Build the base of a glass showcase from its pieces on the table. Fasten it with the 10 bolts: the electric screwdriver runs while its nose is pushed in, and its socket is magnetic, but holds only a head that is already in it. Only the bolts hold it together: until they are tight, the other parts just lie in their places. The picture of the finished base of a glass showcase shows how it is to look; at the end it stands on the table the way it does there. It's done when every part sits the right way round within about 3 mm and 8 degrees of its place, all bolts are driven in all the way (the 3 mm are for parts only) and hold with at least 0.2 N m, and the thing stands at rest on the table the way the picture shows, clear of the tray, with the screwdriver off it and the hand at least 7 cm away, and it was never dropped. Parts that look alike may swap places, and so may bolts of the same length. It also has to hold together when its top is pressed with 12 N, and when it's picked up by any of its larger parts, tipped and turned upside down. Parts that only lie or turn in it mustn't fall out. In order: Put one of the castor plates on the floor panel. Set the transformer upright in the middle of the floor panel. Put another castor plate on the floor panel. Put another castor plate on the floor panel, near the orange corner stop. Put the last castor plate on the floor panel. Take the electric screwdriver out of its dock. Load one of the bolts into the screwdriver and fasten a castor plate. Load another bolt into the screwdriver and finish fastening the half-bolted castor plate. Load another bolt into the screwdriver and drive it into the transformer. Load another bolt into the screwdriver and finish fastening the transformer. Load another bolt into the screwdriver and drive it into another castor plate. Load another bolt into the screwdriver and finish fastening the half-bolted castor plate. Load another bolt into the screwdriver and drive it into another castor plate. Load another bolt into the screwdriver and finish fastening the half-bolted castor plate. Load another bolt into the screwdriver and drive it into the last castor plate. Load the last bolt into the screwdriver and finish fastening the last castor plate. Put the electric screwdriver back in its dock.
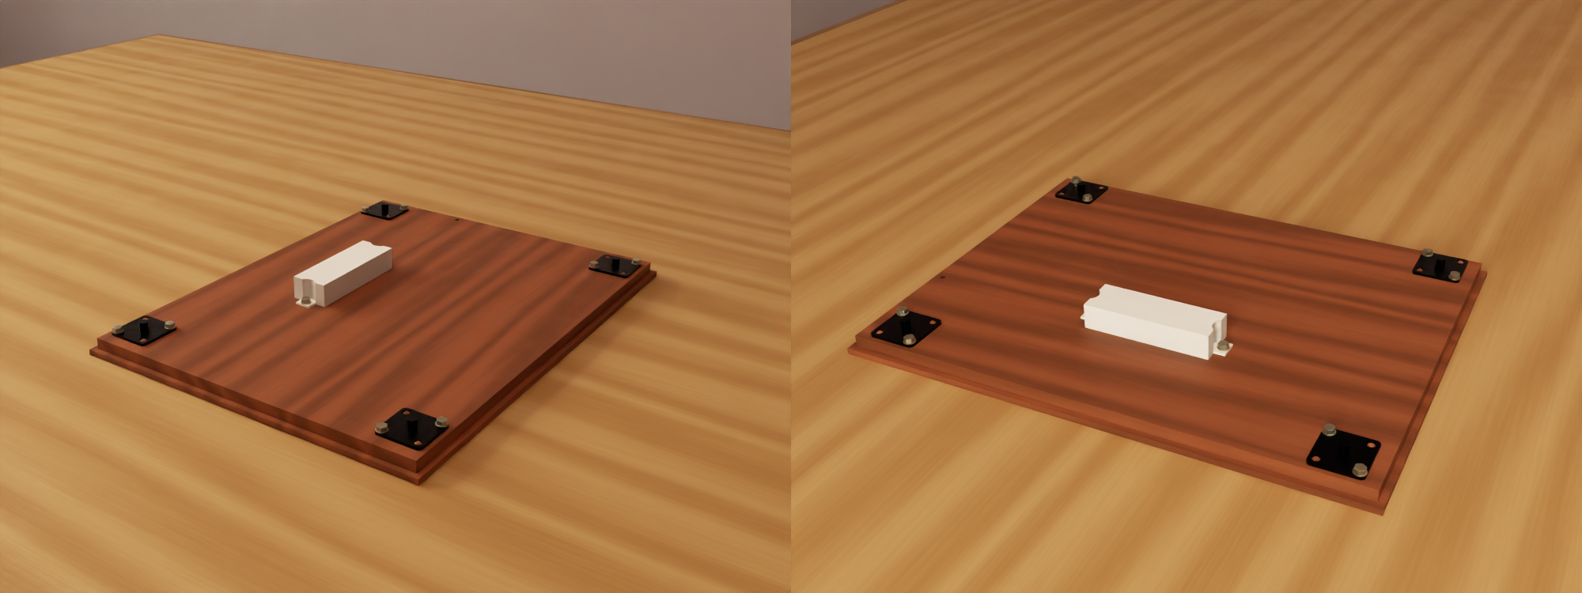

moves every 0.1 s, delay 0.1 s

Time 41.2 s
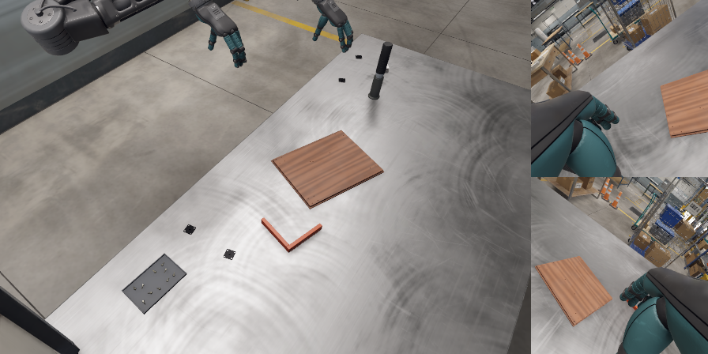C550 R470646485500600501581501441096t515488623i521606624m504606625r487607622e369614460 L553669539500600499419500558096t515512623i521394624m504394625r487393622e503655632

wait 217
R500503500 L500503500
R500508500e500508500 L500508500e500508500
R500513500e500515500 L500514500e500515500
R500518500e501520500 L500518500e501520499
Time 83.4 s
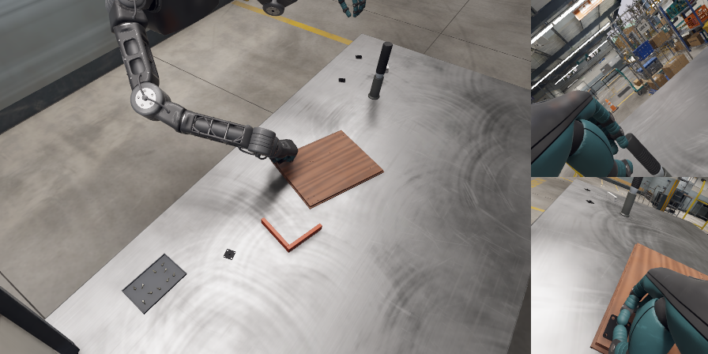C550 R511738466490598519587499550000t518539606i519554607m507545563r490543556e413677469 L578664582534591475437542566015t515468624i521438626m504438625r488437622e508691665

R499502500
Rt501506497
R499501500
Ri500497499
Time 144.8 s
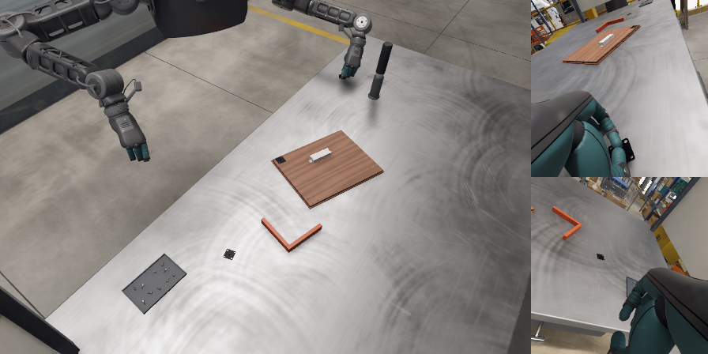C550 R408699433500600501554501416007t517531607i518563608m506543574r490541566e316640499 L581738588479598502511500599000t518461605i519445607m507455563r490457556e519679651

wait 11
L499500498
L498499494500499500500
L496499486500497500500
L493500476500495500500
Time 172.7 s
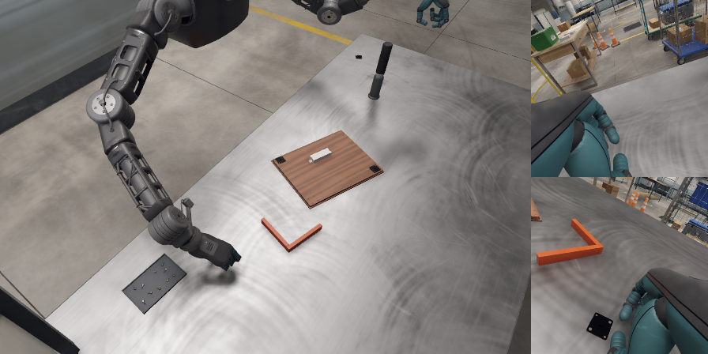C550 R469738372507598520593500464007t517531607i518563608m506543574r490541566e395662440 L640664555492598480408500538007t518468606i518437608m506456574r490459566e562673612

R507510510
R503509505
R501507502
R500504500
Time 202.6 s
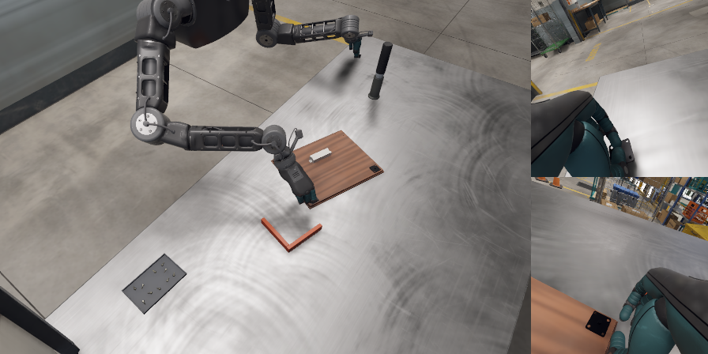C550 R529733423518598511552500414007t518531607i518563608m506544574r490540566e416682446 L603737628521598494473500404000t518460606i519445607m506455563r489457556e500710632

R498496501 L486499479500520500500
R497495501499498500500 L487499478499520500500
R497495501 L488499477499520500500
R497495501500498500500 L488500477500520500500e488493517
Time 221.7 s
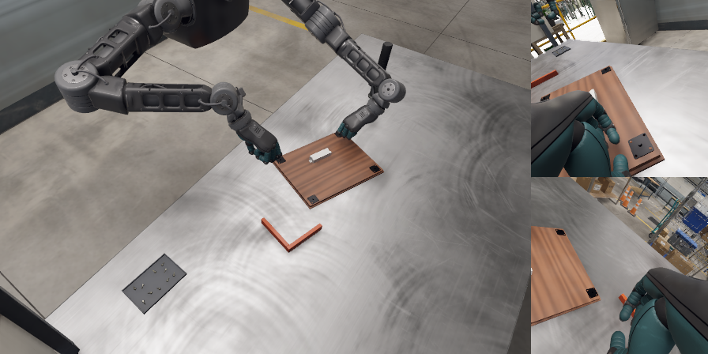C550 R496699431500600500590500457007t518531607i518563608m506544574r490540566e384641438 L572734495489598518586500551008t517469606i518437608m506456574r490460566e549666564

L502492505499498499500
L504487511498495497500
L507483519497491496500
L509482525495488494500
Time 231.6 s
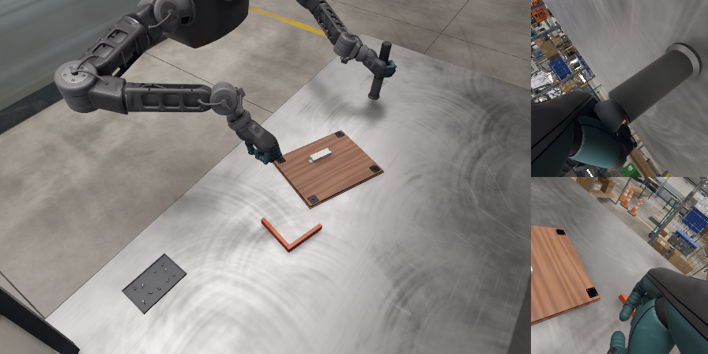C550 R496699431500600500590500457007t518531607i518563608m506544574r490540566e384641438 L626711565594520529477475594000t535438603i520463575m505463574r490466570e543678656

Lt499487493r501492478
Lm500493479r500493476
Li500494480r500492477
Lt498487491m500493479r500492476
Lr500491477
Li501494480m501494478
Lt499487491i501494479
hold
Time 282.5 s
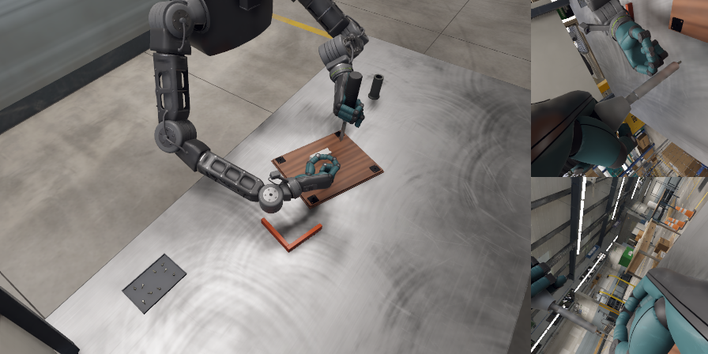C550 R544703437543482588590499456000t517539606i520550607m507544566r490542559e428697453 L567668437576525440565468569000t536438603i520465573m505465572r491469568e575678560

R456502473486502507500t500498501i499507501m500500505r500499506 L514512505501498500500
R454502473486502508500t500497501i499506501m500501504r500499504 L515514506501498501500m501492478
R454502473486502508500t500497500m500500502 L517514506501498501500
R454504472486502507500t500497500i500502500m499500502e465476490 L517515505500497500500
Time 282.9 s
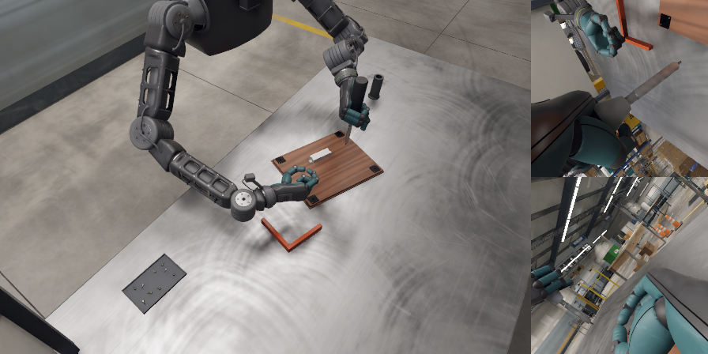C550 R526705425547504588588499453000t518538607i519557608m507544571r490540565e412689447 L573674440577525442563468570000t536438603i520465573m505465572r491469568e576680564

R455505472486502507500 L517514504500497500500
R455506471486502508500t500498500i500502500m500500502 L516516505501497501500
R455506472486502508500 L517516505
R455506472486502508500t500498500i499502500 L518518506500498501500
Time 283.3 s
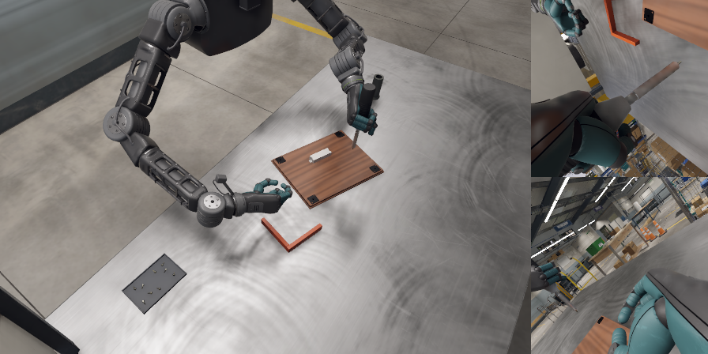C550 R507708413548527583587499450002t517535606i519559608m506544574r490540566e398679444 L580680442580525445561468573000t536438603i520465573m506465572r491469568e577682569

R455507474487502508500e476473497 L517517506500497500500
R455508475487502509500t500498500i500502500 L515516506
R456509476487502509500 L515516505501498501500
R457512476487502509500 L516516504501497501500
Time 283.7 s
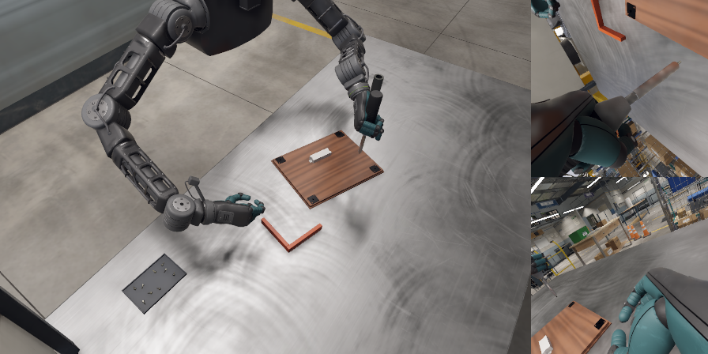C550 R487711402546549574585499448005t517533606i518561608m506544574r490540566e388668443 L587688444581525447558468575000t536438603i520465573m506465572r491469568e577683573

R457514474487502509500t500499500 L515515504m500492478
R457514472487502509500e489482500 L513515504500498501500
R457514473487502509500 L512515504500498501500
R457515474487502509500 L510514504
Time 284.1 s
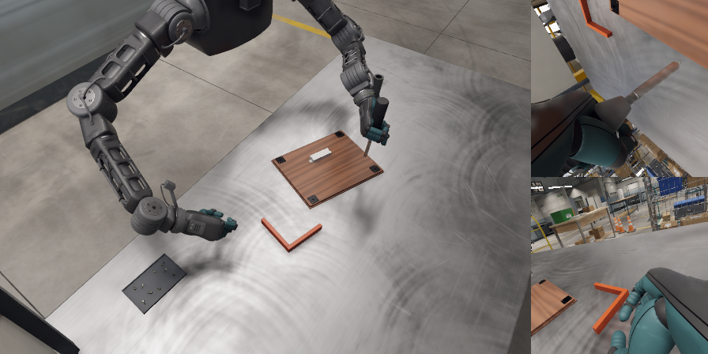C550 R469718390541567562584500445006t517532606i518562608m506544574r490540566e382660444 L593695446583525450556468577000t536438603i520465573m505465572r491469568e576685576

R458515475487502509500e492487501 L509513504501499500500
R458516476487502509500 L507512504
R458516476487502509500 L505510503500499501500
R458518475488502509500 L503508502500499501500
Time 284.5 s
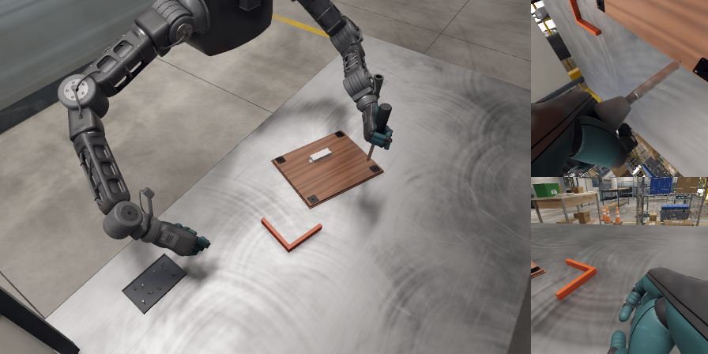C550 R450725379533582546582500442007t517531606i518562608m506544574r490540566e378654444 L597701448584525452554467577000t536438603i520465573m505465572r491469568e575686578

R459520474488502509500e501500500 L503507501
R463520476489502509500 L502505500
R468517479490502508500 L501504499
R474514484492502507500 L500504500
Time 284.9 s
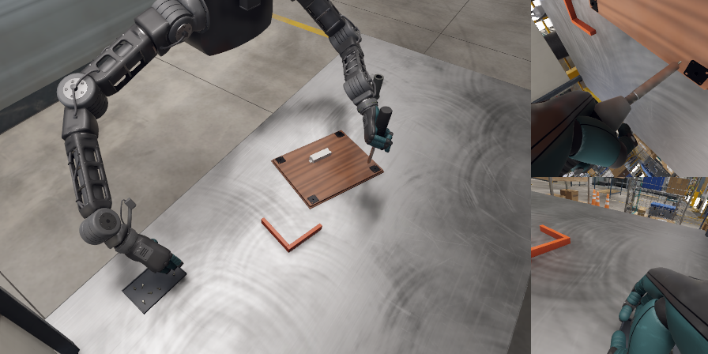C550 R432733368523593530580500440007t517531606i518562608m506544574r490540566e378655445 L599704449584525452554468578000t536438603i520465573m505465572r491469568e574687579

R481510489494501505500 L500502500
R489506493496500503500 L501500500
R496502497
L501499500
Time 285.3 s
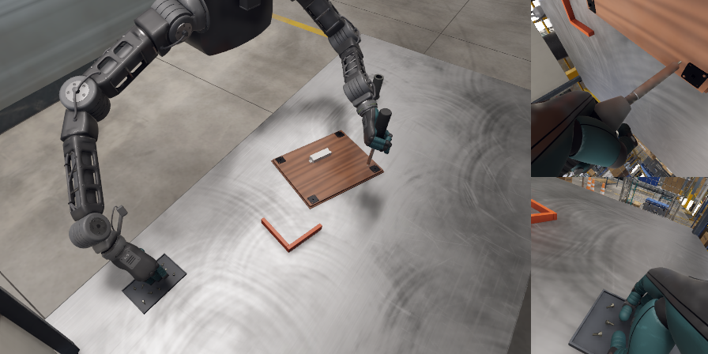C550 R424738362516596521579500439007t517531606i518562608m506544574r490540566e379657445 L598706449584525452554468578000t536438603i520465573m505465572r491469568e574688579

R500500500 Lm501492478
hold
hold
Lr499489477
hold
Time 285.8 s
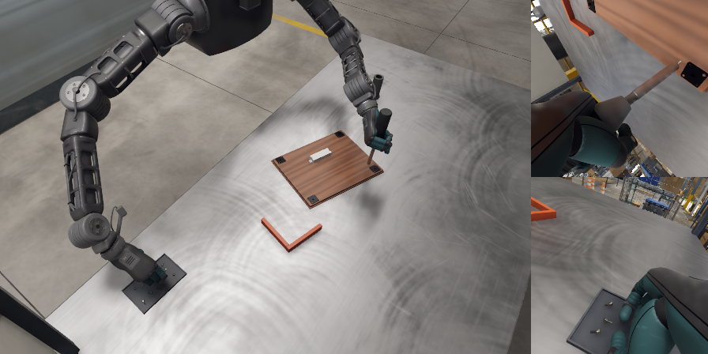C550 R423738362516596521579500439007t517531606i518562608m506544574r490540566e379657445 L599706449584525452554468578000t536438603i520465573m506465572r491469568e574688579

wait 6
Lm500492478
hold
hold
hold
hold
hold
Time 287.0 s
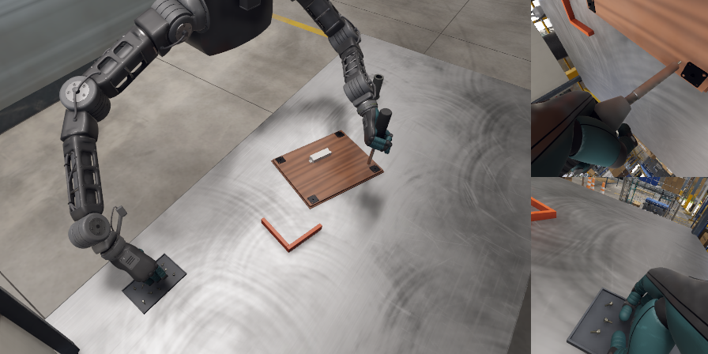C550 R423738362516596521579500439007t517531606i518562608m506544574r490540566e379657445 L599706449584525452554468578000t536438603i520465573m505465572r491469568e574688579

hold
hold
hold
hold
hold
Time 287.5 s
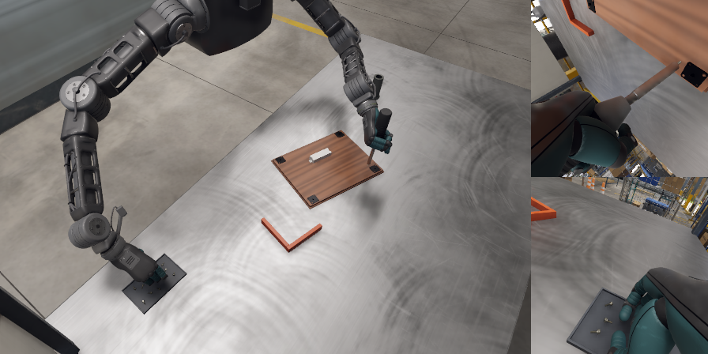C550 R423738362516596521579500439007t517531606i518562608m506544574r490540566e379657445 L599706449584525452554468578000t536438603i520465573m505465572r491469568e574688579

hold
hold
Lm501492478
hold
hold
Lr500489477
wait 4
L501500500
L504501500
L506502500
L506501500m500492478
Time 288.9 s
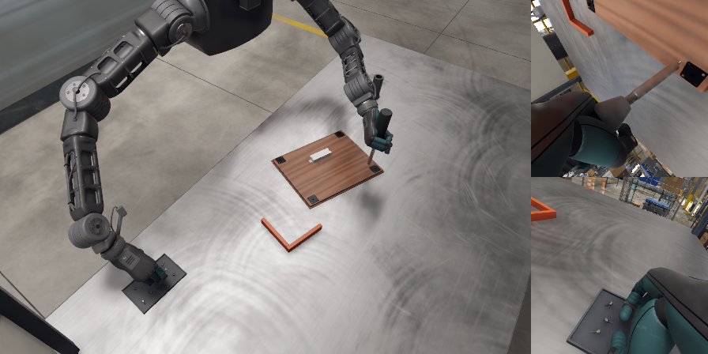C550 R423738362516596521579500439007t517531606i518562608m506544574r490540566e379657445 L599706449584525452554468578000t536438603i520465573m506465572r491469568e574687579

L505502500
L502502500
L500503500
hold
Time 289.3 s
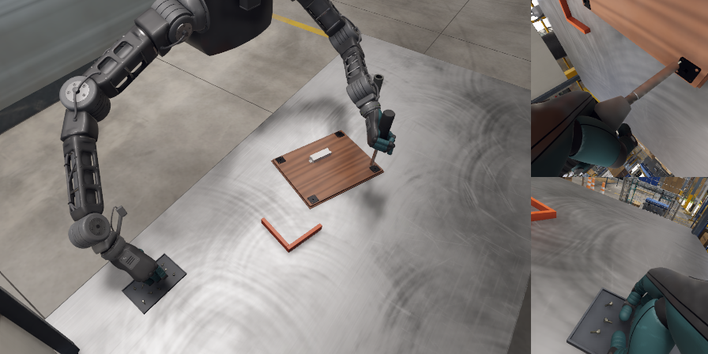C550 R423738362516596521579500439007t517531606i518562608m506544574r490540566e379657445 L601707449584525452554468578000t536438603i520465573m505465572r491469568e574687579

L500502500
L500502500
L500502500
L500501499
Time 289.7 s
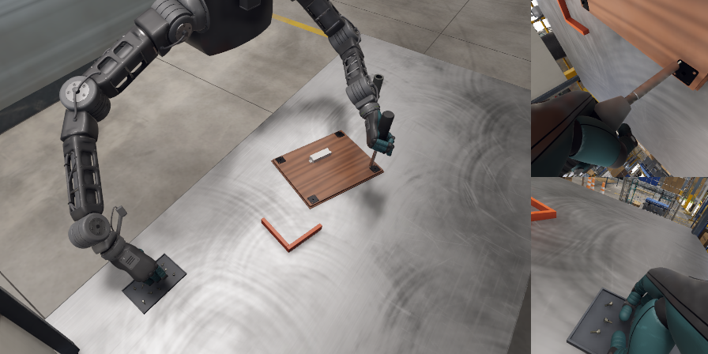C550 R423738362516596521579500439007t517531606i518562608m506544574r490540566e379657445 L601708449584525452554468578000t536438603i520465573m505465572r491469568e574688580

hold
L500501500
hold
hold
hold
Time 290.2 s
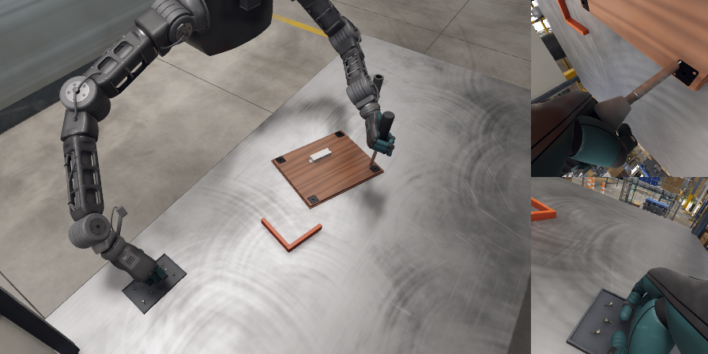C550 R423738362516596521579500439007t517531606i518562608m506544574r490540566e379657445 L601708449584526452554468578000t536438603i520465573m505465572r491469568e574687579

Lm501492478
hold
Li502493479
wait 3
L500500500
Lr499489477
L500500501
L499500502
L499500501
hold
Lm500492478
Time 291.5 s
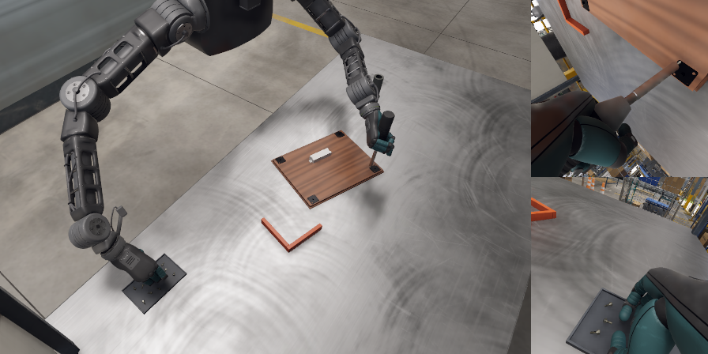C550 R423738362516596521579500439007t517531606i518562608m506544574r490540566e379657445 L601708449584526452554468578000t536438603i520465573m506465572r491469568e574687580

L500501500
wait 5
Li501493478
hold
hold
hold
Lm501492478
hold
hold
hold
L500500500
hold
hold
hold
L500501499
hold
L501501500
L501501501
hold
Lr500489478
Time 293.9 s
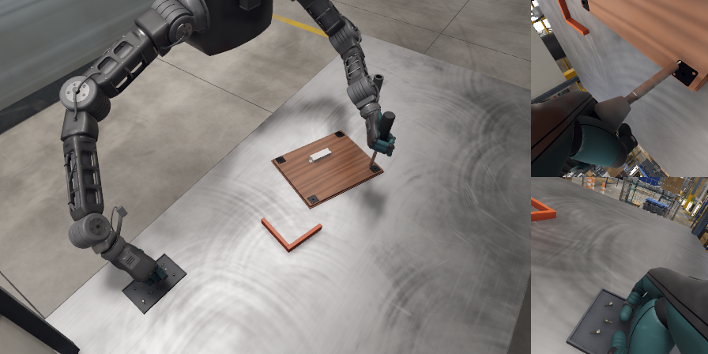C550 R423738362516596521579500439007t517531606i518562608m506544574r490540566e379657445 L601709449584527452554468578000t536438603i520465573m506465572r491469568e574687579

hold
hold
hold
hold
Lm500492478
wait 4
L500499499
L500497499
hold
L500498499
L500500499
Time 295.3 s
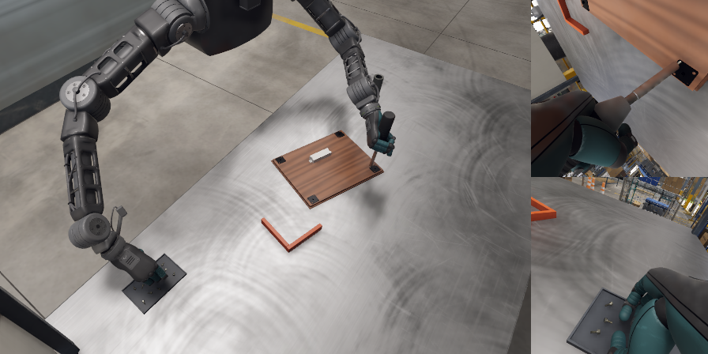C550 R423738362516596521579500439007t517531606i518562608m506544574r490540566e379657445 L601708449584526453554468578000t536438603i520465573m505465572r491469568e574687579

L500502500
L500501500500500500500m501492478
L500499500
hold
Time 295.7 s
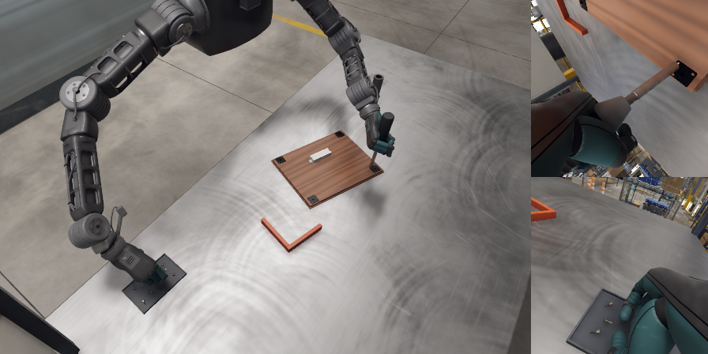C550 R423738362516596521579500439007t517531606i518562608m506544574r490540566e379657445 L601709449584525452554468578000t536438603i520465573m505465572r491469568e574688579

hold
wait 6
L500502500
L500505500
L500506500m500492478
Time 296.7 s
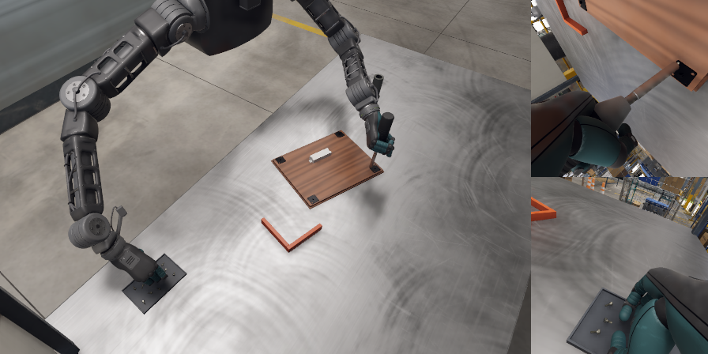C550 R423738362516596521579500439007t517531606i518562608m506544574r490540566e379657445 L601709449584525452554468578000t536438603i520465573m506465572r491469568e574688579

L500508500
L500508501r499489477
hold
hold
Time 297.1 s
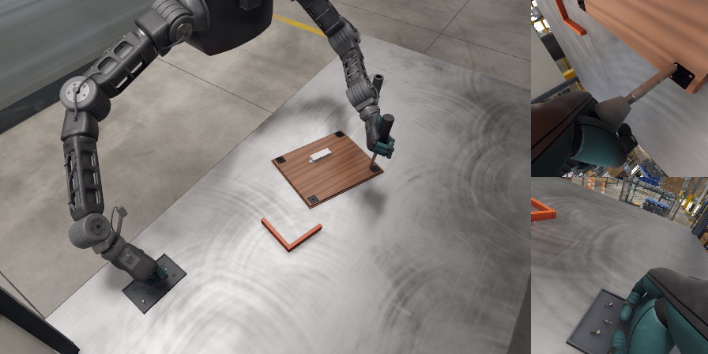C550 R423738362516596521579500439007t517531606i518562608m506544574r490540566e379657445 L601711448584526452554468578000t536438603i520465573m505465572r491469568e573688579

L500506501
hold
Li502493479
hold
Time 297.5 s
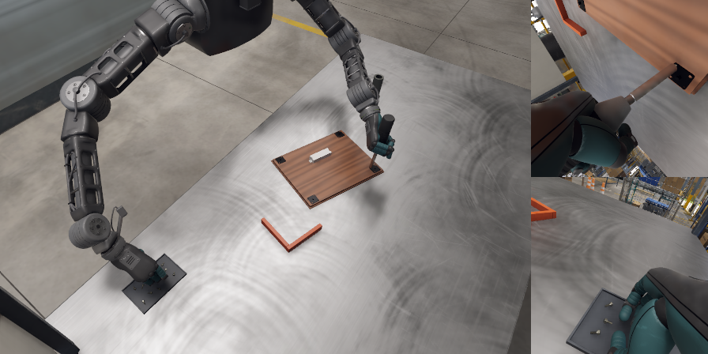C550 R423738362516596521579500439007t517531606i518562608m506544574r490540566e379657445 L602711448584527452554468578000t536438603i519465573m505465572r491470568e574688579

hold
hold
L499506501m501492478
hold
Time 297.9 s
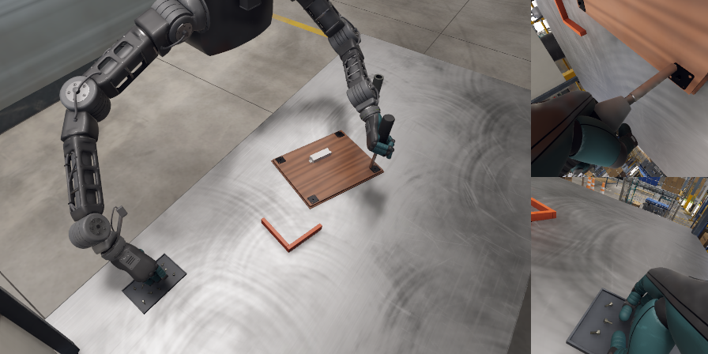C550 R423738362516596521579500439007t517531606i518562608m506544574r490540566e379657445 L602711448584527452554468578000t536438603i520465573m505465572r491470568e574688579

L499506502
L499507502
hold
hold
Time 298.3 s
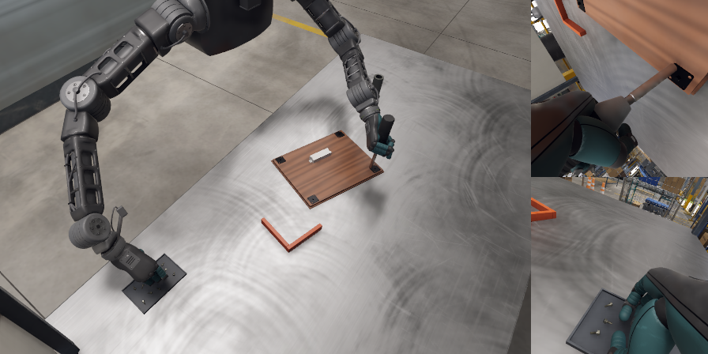C550 R424738362516596521579500439007t517531606i518562608m506544574r490540566e379657445 L602711448584527452554468578000t536438603i520465573m505465572r491470568e574688579

hold
hold
hold
hold
